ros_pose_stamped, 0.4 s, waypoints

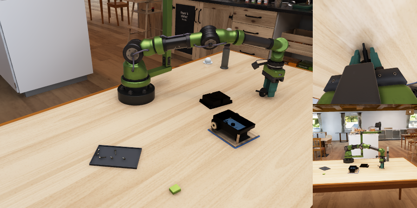R 395 463 18, -1 0 -100, 86 -51 -1, 32. Camera 875 -647 553, -66 58 -48, 66 75 0
pose: {position: {x: 0.3952, y: 0.4626, z: 0.0184}, orientation: {x: -0.870, y: -0.494, z: 0.005, w: 0.002}}
gripper: {position: 0.0320}

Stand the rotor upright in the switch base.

pose: {position: {x: 0.3950, y: 0.4626, z: 0.0183}, orientation: {x: -0.870, y: -0.494, z: 0.006, w: 0.003}}
gripper: {position: 0.0000}
